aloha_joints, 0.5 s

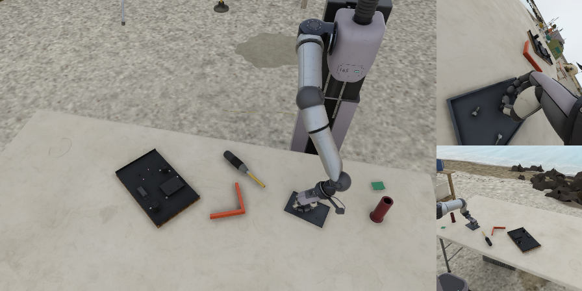R joints 81 0 41 54 86 72 -36, 537 -94 6, 0 0 -100, 17 -99 0, 3, tips 15 28 91, 15 50 91, 5 37 62, -9 34 55. Torso joints 832. Base. Camera 1230 -253 1125, -64 -15 -76, -21 98 -1
[1.412, 0.006, 0.709, 0.949, 1.493, 1.265, -0.633, 0.03, 0.015, 0.028, 0.091, 0.015, 0.050, 0.091, 0.005, 0.037, 0.062, -0.009, 0.034, 0.055, 0.832, 0.000, 0.000, 0.000]

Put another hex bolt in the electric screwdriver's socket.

[1.372, -0.007, 0.704, 0.896, 1.489, 1.250, -0.649, 0.03, 0.014, 0.029, 0.090, 0.015, 0.050, 0.091, 0.005, 0.037, 0.063, -0.009, 0.034, 0.055, 0.832, 0.000, 0.000, 0.000]
